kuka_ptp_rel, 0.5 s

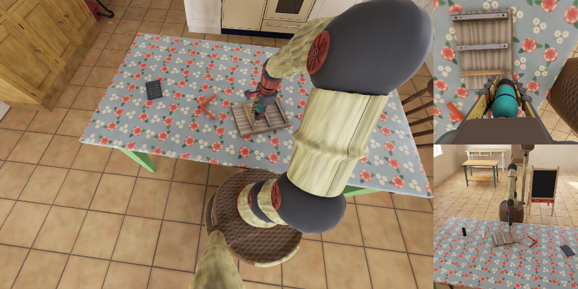R joints 24 -5 35 109 -1 41 72, 423 -177 925, 0 -2 -100, -100 8 0, 34. Torso joints 164. Base. Camera 31 171 1632, 38 -13 -91, -31 -95 0

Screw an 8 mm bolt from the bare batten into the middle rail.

GRIP(0.0)
